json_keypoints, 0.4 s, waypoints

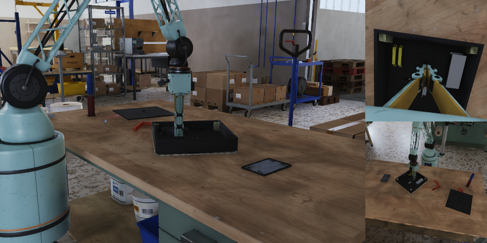R 586 -133 53, -1 0 -100, 54 84 -1, 0. Base. Camera -325 -1259 419, 62 75 -22, 77 -64 0
{"arm": {"points": [586.7, -132.4, 173.3, 580.1, -141.1, 53.4, 590.9, -124.2, 53.3]}, "base": [0.0, 0.0, 0.000]}

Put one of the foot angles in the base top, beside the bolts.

{"arm": {"points": [586.0, -132.3, 169.8, 579.7, -141.1, 49.9, 590.4, -124.2, 49.7]}}
